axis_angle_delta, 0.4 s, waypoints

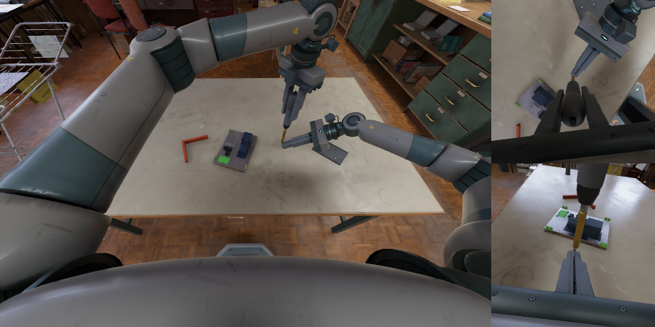R 587 -179 92, 10 84 -54, 99 -11 0, 2. L 589 -161 265, 0 0 -100, -83 -56 0, 34. Base. Head -1 56. Camera 127 -4 649, 55 0 -84, -1 -100 0

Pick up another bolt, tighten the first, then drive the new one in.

right position: 0.0 0.0 0.0; gripper: 0.0
left position: -0.2 -0.2 -0.3; rotation: 0.02 -0.07 1.00 5.9; gripper: 2.4
base: 0.0 0.0 0.0
head: -0.1 0.0
